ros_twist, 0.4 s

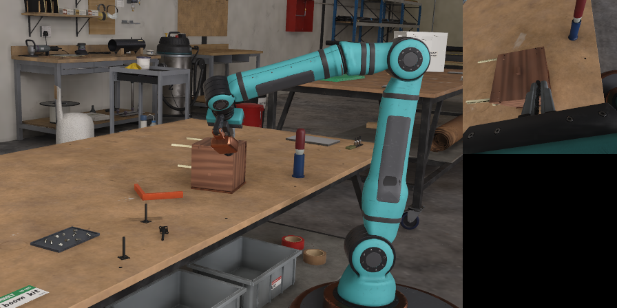R 530 81 200, 23 -70 -67, -95 -31 0, 6. Base. Camera -500 1740 555, 51 -83 -21, -85 -53 3

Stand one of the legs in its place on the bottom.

twist: {linear: {x: -0.004, y: 0.000, z: -0.015}, angular: {x: 0.00, y: 0.00, z: 0.00}}
gripper: {position: 0.000}
cmd_vel: {linear: {x: 0.000, y: 0.000}, angular: {z: 0.000}}
